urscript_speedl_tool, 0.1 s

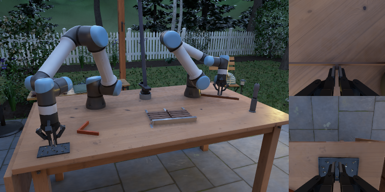R -425 532 891, 1 100 0, -95 0 -32, 8. L 613 535 1660, -9 97 -23, -93 0 37, 7. Camera 612, 0 32 95, 100 -1 0

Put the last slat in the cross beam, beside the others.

speedl(in_tool([0.000, 0.000, 0.000, 0.00, 0.00, 0.00]), a=5) # right
rq_move(228) # right
speedl(in_tool([0.171, 0.156, 0.028, 0.05, -0.54, -0.30]), a=5) # left
rq_move(255) # left
